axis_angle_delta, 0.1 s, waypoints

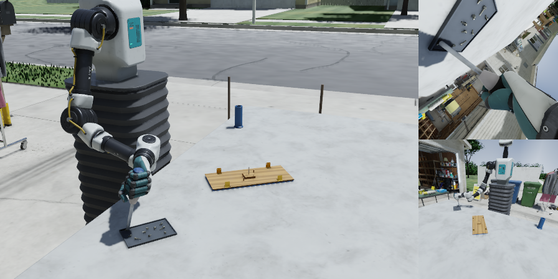R 348 -549 157, -28 -96 1, 90 -27 -34, 0, tips 36 62 103, 20 35 71, 5 34 70, -9 31 65, -22 30 64. Base. Camera 995 -1367 692, -39 85 -35, 91 41 -1

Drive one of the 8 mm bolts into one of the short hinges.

position: 0.0 0.0 0.2; rotation: 0.02 -0.82 0.57 0.4; thumb: -0.1 0.2 -0.1; index: 0.1 1.0 -1.5; middle: 0.0 1.1 -0.8; ring: -0.2 1.3 -1.2; little: 0.0 0.9 -1.9
base: 0.0 0.0 0.0
